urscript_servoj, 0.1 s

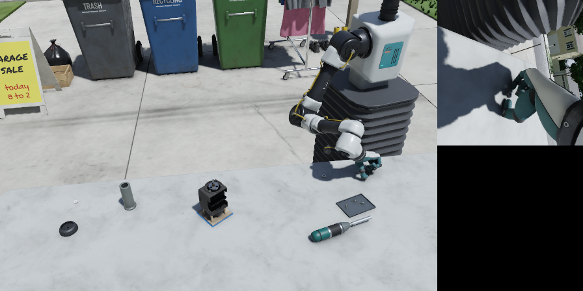R joints 3 30 119 77 -100 -105, 359 -205 759, 35 24 -91, -57 82 0, 15, tips 17 26 107, 17 68 107, 6 44 74, -10 40 66, -21 39 59. Torso joints 288. Base. Camera 1316 -1018 1750, -79 18 -58, 26 96 -6
servoj([0.0439, 0.5310, 2.0748, 1.3395, -1.7433, -1.8349])
rq_move(215)
set_thumb([0.017, 0.026, 0.107])
set_index([0.017, 0.068, 0.107])
set_middle([0.006, 0.044, 0.074])
set_ring([-0.010, 0.040, 0.066])
set_little([-0.021, 0.039, 0.059])
set_torso([0.288])
set_base([0.000, 0.000, 0.0000])

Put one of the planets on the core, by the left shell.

servoj([0.0429, 0.5299, 2.0722, 1.3374, -1.7430, -1.8378])
rq_move(218)
set_thumb([0.018, 0.028, 0.107])
set_index([0.017, 0.066, 0.108])
set_little([-0.021, 0.039, 0.060])
set_base([0.000, 0.000, 0.0001])
